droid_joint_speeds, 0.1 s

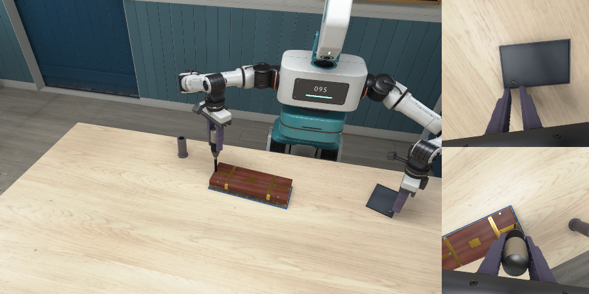R joints 83 70 -59 110 -83 114 80, 394 -362 181, 0 1 -100, -63 -77 0, 37. L joints 53 59 -47 110 -104 105 -70, 425 324 43, 0 1 -100, -93 36 0, 17. Torso joints 254. Base. Camera 1331 -130 938, -76 -17 -62, -22 97 0

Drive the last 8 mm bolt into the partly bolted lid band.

[0.15, -0.07, 0.04, -0.07, 0.08, 0.16, 0.04, 1.00, -0.07, -0.04, -0.05, 0.11, -0.06, -0.06, 0.10, 0.84, 0.001, 0.000, 0.000, 0.00]
